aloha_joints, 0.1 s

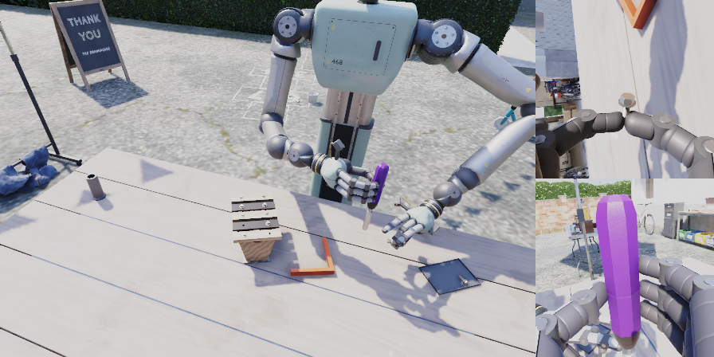R joints 10 7 -23 103 -46 -5 111, 529 134 301, 37 93 2, 93 -37 1, 21, tips 0 -21 145, 23 18 146, 0 18 146, -23 18 146. L joints 32 70 -87 107 20 -2 60, 512 233 100, 72 -55 -43, -39 21 -90, 0, tips 0 9 130, 23 -78 145, 0 -8 131, -23 -78 145. Torso joints 805. Base. Camera 1213 66 807, -75 -24 -61, -33 94 3
[0.551, 1.216, -1.525, 1.874, 0.349, -0.029, 1.050, 0.00, 0.000, 0.009, 0.130, 0.023, -0.078, 0.145, 0.000, -0.008, 0.131, -0.023, -0.078, 0.145, 0.181, 0.128, -0.395, 1.793, -0.798, -0.083, 1.933, 0.17, 0.000, -0.021, 0.145, 0.023, 0.018, 0.146, 0.000, 0.018, 0.146, -0.023, 0.018, 0.146, 0.805, 0.000, 0.000, 0.000]

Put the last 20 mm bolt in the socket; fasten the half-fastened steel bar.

[0.490, 1.169, -1.486, 1.843, 0.421, 0.023, 1.277, 0.00, 0.000, -0.010, 0.114, 0.023, -0.078, 0.145, 0.000, 0.019, 0.108, -0.023, -0.078, 0.145, 0.181, 0.128, -0.395, 1.794, -0.798, -0.082, 1.934, 0.05, 0.000, 0.009, 0.130, 0.023, -0.001, 0.138, 0.000, -0.001, 0.139, -0.023, 0.002, 0.140, 0.806, 0.000, 0.000, 0.000]
